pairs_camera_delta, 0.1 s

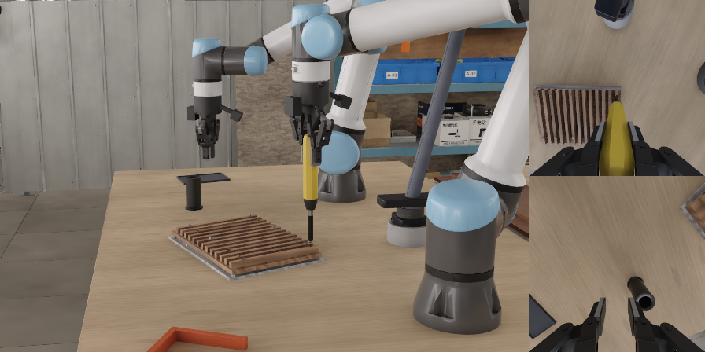R -151 -69 2007, 0 97 22, -27 22 -94, 30. L 96 -49 1527, 2 97 24, 50 20 -84, 29. Camera 539, 0 -97 -23

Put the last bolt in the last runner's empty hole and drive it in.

L: position x=+0 y=-1 z=+0 grip=-9
